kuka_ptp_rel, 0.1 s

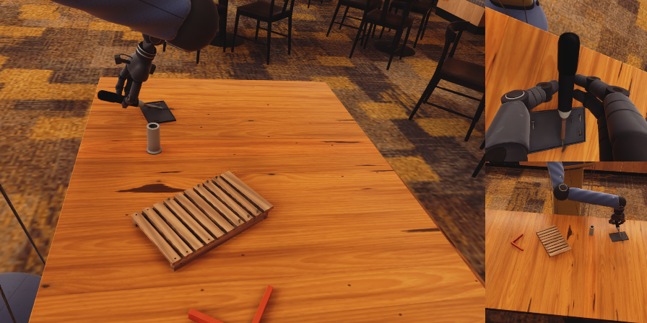R joints 67 6 -94 82 -71 1 80, 583 241 71, -34 25 -90, 15 97 21, 23, tips 0 -23 176, 15 22 178, -15 22 178. Torso joints 863. Base. Camera 275 -962 708, 46 67 -58, 86 -50 10

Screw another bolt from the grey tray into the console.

PTP_REL {A1 -0.04, A2 -0.03, A3 -0.03, A4 -0.16, A5 0.04, A6 0.01, A7 -0.13}
GRIP(7.7)
